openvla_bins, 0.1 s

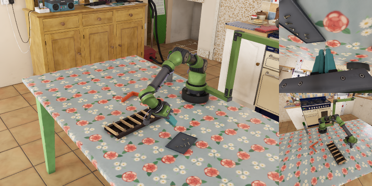R 164 141 1428, 61 58 54, -61 -9 79, 6. Camera 814, 2 -90 -43

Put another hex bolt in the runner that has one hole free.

115 123 132 110 117 126 0
